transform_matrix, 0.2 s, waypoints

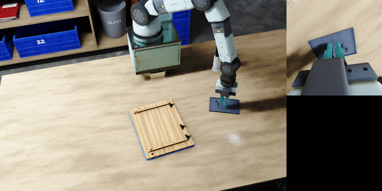R 390 266 43, 6 -3 -100, -48 -88 0, 11. Camera 1352 -247 1173, -70 9 -71, 18 98 -6
matrix: 0.875 -0.480 0.057 0.390 -0.479 -0.877 -0.034 0.266 0.067 0.003 -0.998 0.043; gripper: 0.011

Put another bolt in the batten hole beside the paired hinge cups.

matrix: 0.877 -0.477 0.059 0.391 -0.475 -0.879 -0.033 0.266 0.068 0.001 -0.998 0.038
